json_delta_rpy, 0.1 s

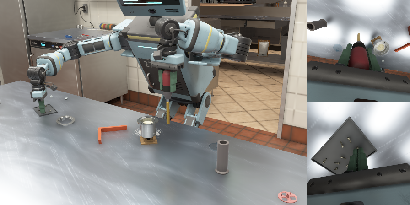R 550 -456 15, 0 0 -100, 74 67 0, 2. L 543 364 283, 0 0 -100, 0 -100 0, 36. Base. Camera 1447 1013 630, -74 -58 -34, -61 79 -3

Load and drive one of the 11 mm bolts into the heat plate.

{"right": {"position": {"x": 0.3, "y": 0.3, "z": 1.0}, "grip": 0.00}, "left": {"position": {"x": -0.3, "y": -1.1, "z": -0.1}, "grip": 0.23}}
